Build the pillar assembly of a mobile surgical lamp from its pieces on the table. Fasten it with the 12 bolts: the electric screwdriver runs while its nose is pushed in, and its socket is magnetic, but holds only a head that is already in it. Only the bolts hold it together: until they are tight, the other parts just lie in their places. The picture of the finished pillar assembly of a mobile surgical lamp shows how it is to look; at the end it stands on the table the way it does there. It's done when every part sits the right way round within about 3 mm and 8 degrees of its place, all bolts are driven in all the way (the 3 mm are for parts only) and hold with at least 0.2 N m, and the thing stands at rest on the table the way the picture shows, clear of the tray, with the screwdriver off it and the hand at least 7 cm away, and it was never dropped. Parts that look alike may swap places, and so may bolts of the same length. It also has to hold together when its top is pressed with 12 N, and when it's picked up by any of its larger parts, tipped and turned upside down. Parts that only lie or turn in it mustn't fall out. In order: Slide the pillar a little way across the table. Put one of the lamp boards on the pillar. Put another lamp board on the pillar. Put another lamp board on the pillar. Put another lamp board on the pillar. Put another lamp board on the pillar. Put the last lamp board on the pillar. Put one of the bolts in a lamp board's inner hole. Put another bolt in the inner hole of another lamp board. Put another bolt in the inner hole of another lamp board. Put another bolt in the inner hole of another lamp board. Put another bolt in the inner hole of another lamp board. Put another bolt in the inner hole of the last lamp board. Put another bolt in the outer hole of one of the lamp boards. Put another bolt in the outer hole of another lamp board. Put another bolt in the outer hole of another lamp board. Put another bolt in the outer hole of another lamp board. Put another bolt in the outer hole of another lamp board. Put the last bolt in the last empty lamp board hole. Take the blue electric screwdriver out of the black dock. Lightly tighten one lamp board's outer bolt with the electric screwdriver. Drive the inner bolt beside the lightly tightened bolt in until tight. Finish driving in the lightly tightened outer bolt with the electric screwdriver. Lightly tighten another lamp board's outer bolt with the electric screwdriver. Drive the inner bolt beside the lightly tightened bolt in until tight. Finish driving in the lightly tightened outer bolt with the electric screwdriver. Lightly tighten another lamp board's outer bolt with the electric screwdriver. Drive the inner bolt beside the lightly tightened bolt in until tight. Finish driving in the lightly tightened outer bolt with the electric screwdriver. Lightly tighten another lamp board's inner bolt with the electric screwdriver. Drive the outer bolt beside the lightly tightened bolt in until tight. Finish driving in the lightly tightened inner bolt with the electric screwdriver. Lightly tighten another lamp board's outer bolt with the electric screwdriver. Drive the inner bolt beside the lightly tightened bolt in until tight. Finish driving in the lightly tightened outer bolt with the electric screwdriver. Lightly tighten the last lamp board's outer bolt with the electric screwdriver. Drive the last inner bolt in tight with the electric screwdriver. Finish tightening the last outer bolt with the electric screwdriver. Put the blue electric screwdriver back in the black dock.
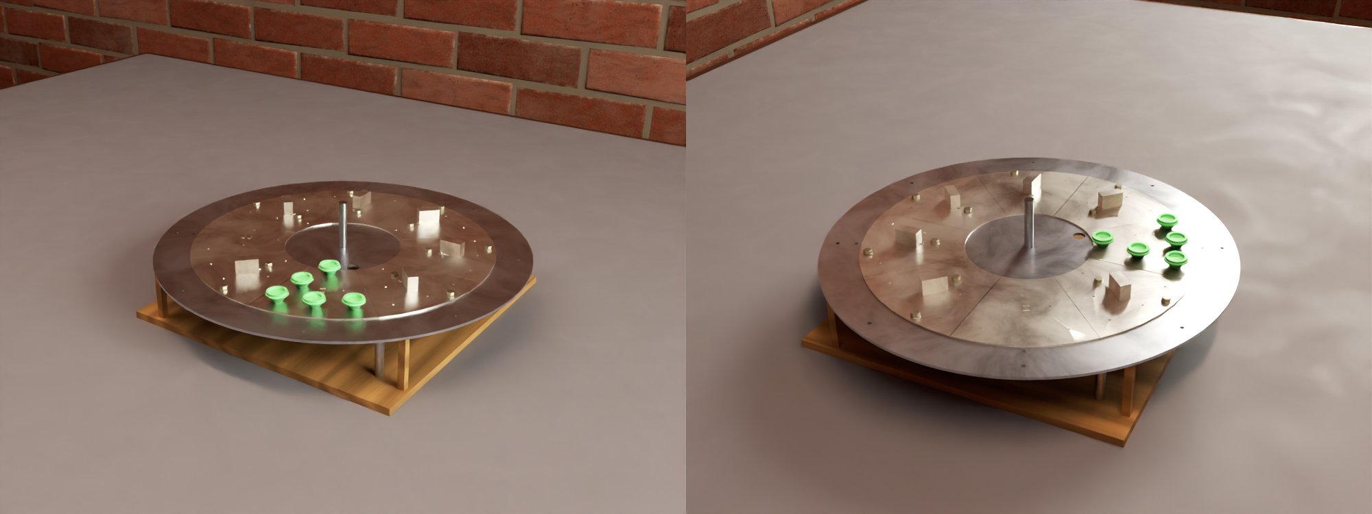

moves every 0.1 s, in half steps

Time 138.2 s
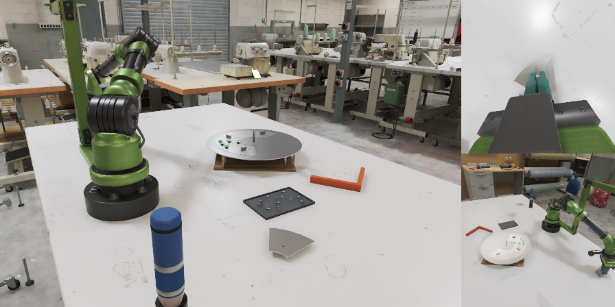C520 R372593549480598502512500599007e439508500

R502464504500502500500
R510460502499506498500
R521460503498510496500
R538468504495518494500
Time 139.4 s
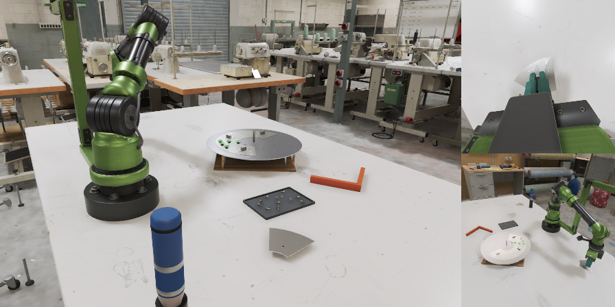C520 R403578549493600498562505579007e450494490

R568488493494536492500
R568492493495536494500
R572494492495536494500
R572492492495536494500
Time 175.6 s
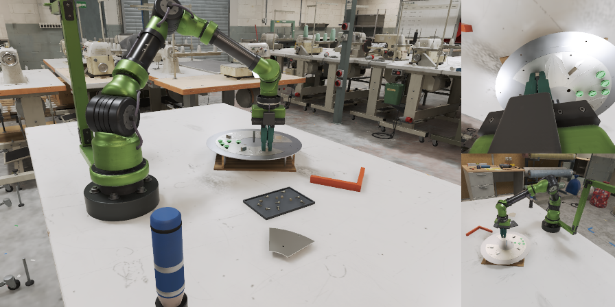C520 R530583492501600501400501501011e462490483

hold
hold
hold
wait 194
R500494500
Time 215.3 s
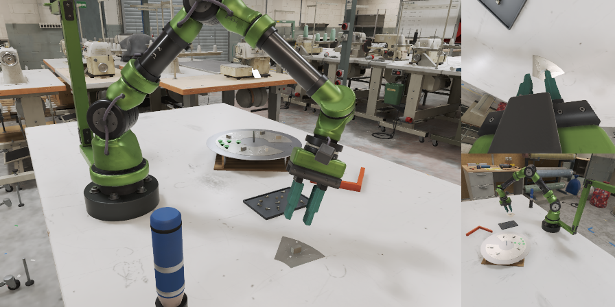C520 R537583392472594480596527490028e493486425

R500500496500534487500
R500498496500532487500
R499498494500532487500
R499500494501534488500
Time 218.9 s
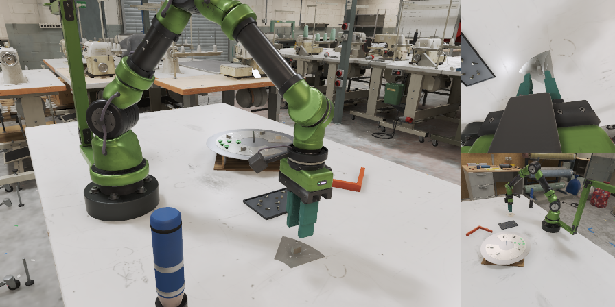C520 R538586387500600500541500409028e486481421

R496540493500494500500
R496540493
R496532495
R497522499
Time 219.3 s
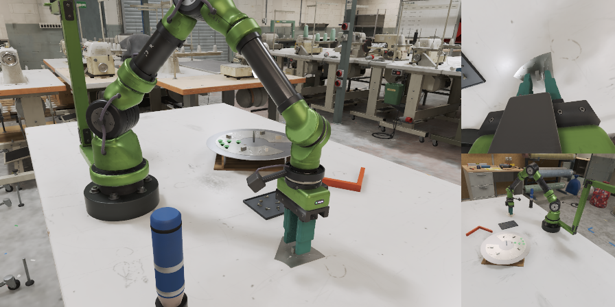C520 R537594385500600500543500410028e490484418

R501512502
R500506500
R500502500
hold
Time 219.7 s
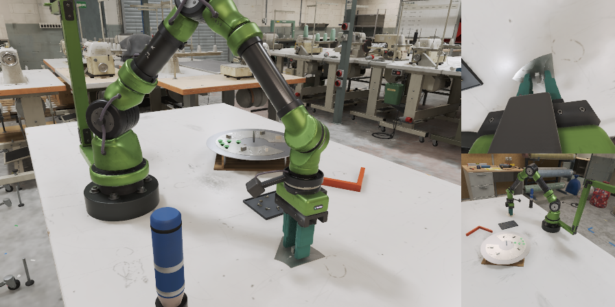C520 R537596385500600500543500410028e491485418

R502500499500500500472
hold
R500500500
hold
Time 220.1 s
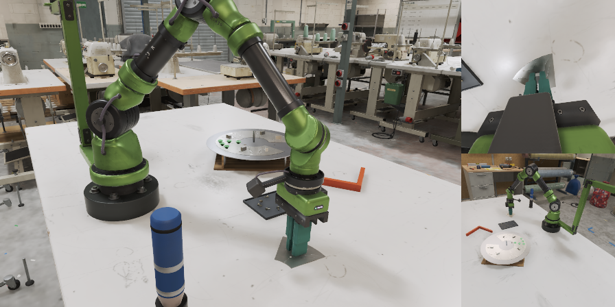C520 R537596385500600500543500410007e491485418

hold
hold
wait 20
R500496500
R498490501
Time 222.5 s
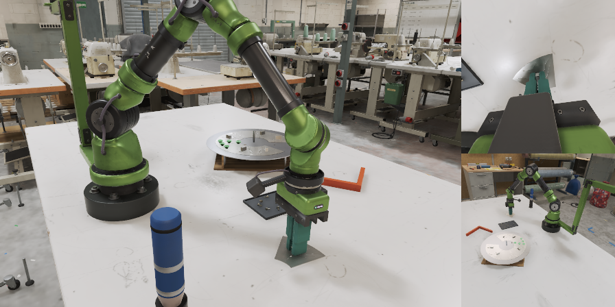C520 R537595385500600500543500410007e491485418

R499482503
R499472503
R500462509500502500500
R502458521500506500500
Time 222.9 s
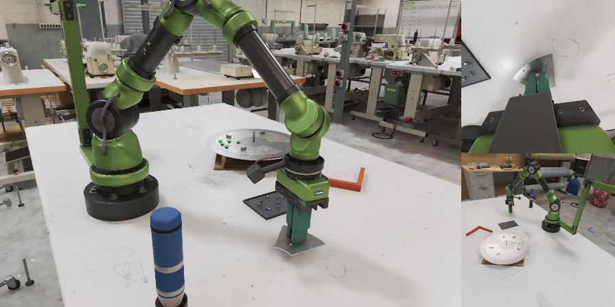C520 R537588387500600500542500409007e487482420

R503462538500512500500
R504472558500518500500
R504480576500524500500
R506486589501528502500
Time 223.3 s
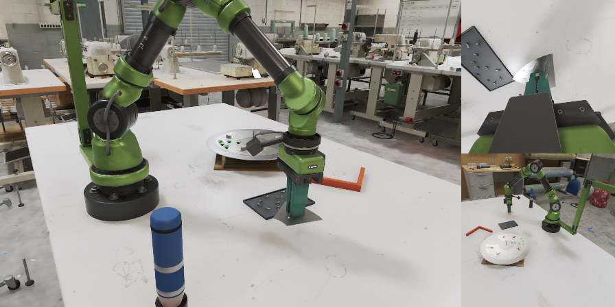C520 R538583401500600500528500404007e483478427

R505488598501530502500
R505488602500530500500
R503486601502530499500e482492549
R505488600502530499500
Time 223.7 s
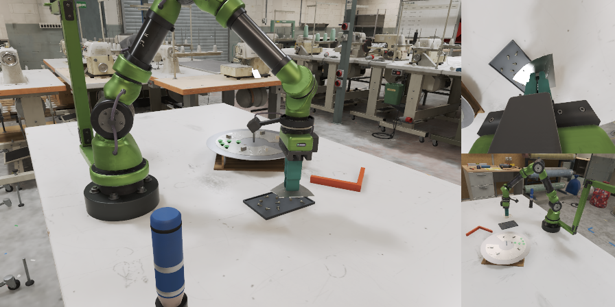C520 R539580423500600500505500400007e479476437

R506488599500530500500
R505488598500530500500
R504486598500530500500
R504486603501530502500
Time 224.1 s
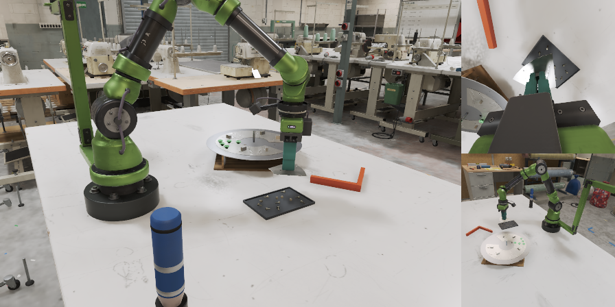C520 R540577445500600499483499402007e476476447

R504486603503530501500
R504488598502530499500
R505488596500530500500
R504488594500530500500
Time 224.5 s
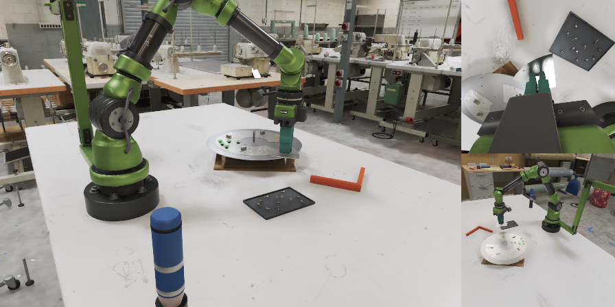C520 R541574466499600500461499408007e474478455

R502490595502530499500
R504490598502530499500
R504490598500530500500
R504490598500528500500
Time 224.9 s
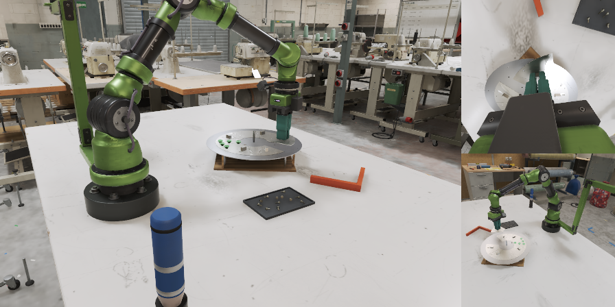C520 R541572488500600500441500419007e474482465

R504494589502526499500
R506504575502522499500
R505516555502518499500
R502528532500510500500
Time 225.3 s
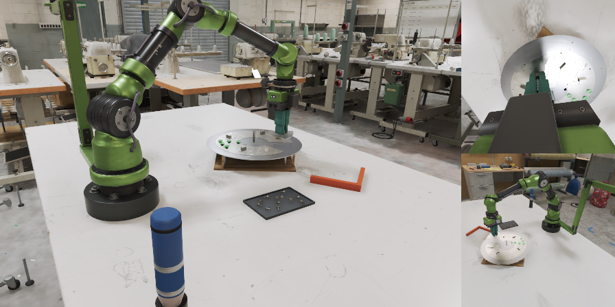C520 R542574502500600500429500429007e475488473

R502530513500504500500
R502522504
R500514500
hold
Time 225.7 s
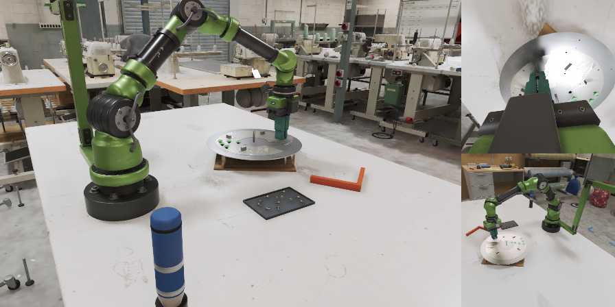C520 R542578503500600500429500430007e477491475

hold
hold
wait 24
R502504499
R503510501
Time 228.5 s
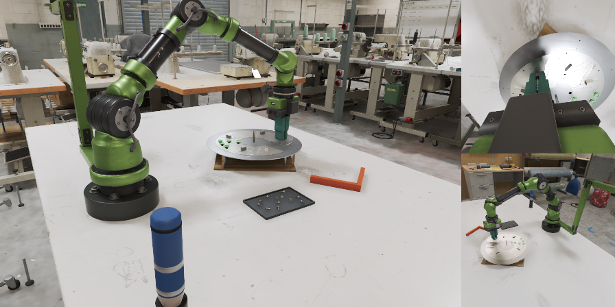C520 R543579503500600500429500430007e477491475

R503516501
R502522499
R501522497
R500514500
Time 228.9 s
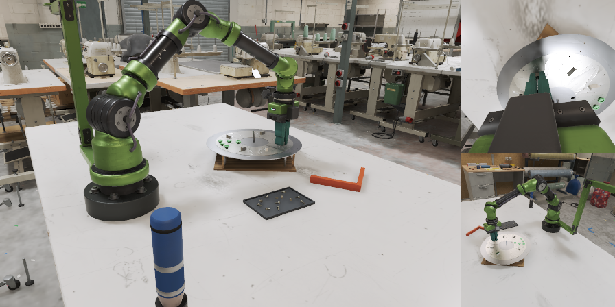C520 R543583503500600500429500430007e478492476

R499506503
R498504501
R496502502
hold
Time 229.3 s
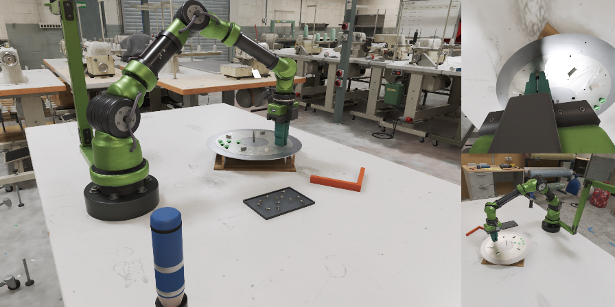C520 R543583503500600500429500430007e478493476

R496502502
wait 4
R500502500500500500521
hold
R498500501
hold
R500500500
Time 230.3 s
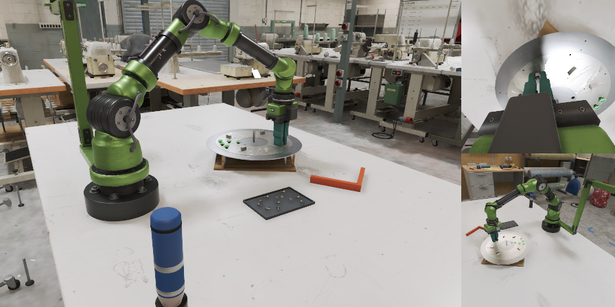C520 R542583504500600500429500430011e478492476

hold
hold
hold
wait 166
R500494500
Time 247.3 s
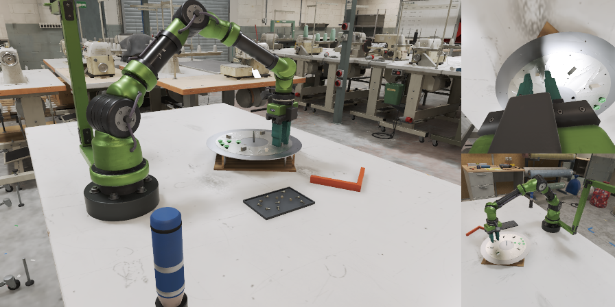C520 R542583504500600500429500430028e478492476

R500488500
R500476500
R501464497
R502460486500502500500
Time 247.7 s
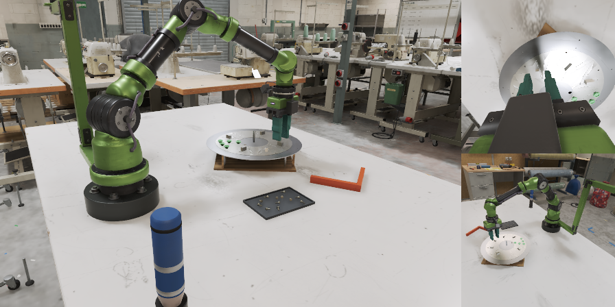C520 R542577503500600500429500430028e477491475

R501460470500504500540
R500468446501506502540
R500476427501508502540
R499486411499510503540
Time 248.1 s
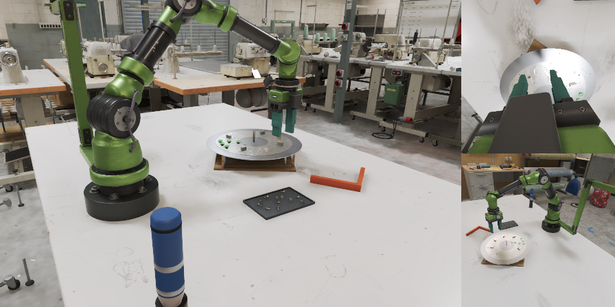C520 R542571490499600501425500434055e475485469

R499494402499510503540
R495500400501510502532
R492500397501510502500
R492504397500512500500
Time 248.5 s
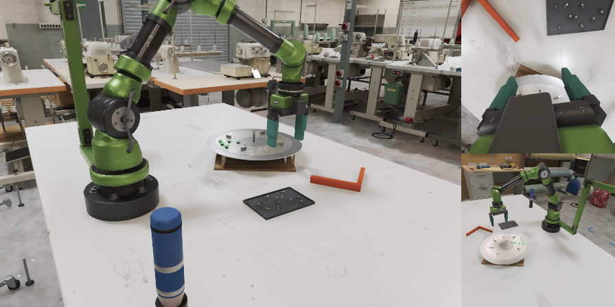C520 R541570468498600502420500440094e473479460

R493508399500512500500
R491514400498512501500
R490518402497512499500
R488520412497510499500
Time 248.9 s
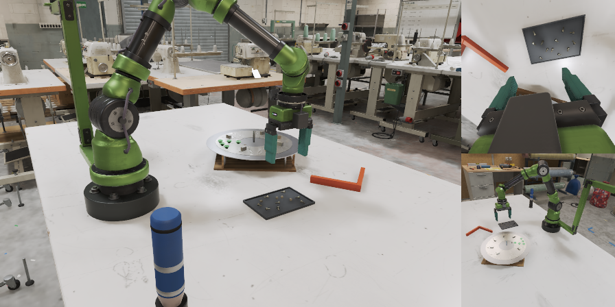C520 R539574446499600501415500447094e474476453

R490516425497508499500
R491512446499506498500
R494508465499504498500
R497504481
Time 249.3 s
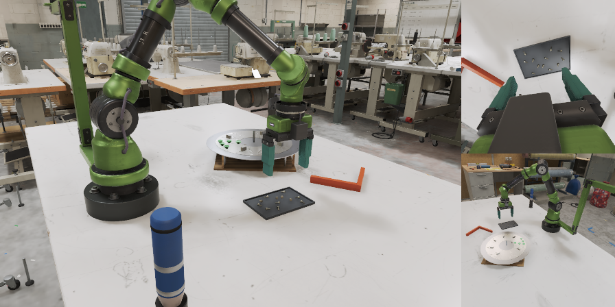C520 R537576436500600501413500451094e474475449

hold
hold
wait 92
R500500500500500500460
R499500498497502499460
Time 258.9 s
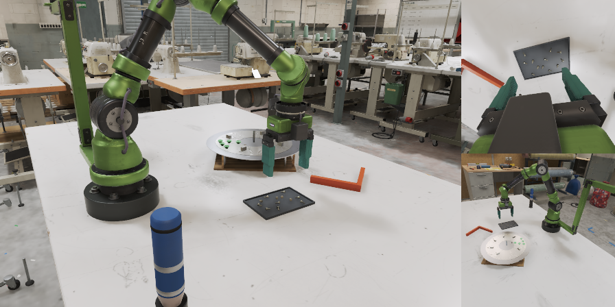C520 R537576435500600500413500451094e474475449

R498502496494504501460
R496502493487506500500
R497504490479510499460e495508531
R496506487474512497460
